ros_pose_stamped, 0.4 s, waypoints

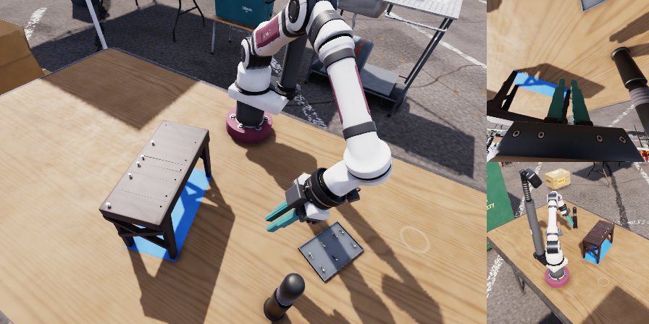R 386 255 140, 19 -41 -89, 82 56 -8, 12. Camera 645 293 619, -59 -28 -76, -49 87 7
pose: {position: {x: 0.3857, y: 0.2552, z: 0.1396}, orientation: {x: 0.447, y: 0.864, z: -0.141, w: 0.183}}
gripper: {position: 0.0120}

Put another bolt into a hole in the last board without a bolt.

pose: {position: {x: 0.3539, y: 0.3249, z: 0.0935}, orientation: {x: 0.670, y: 0.729, z: -0.075, w: 0.120}}
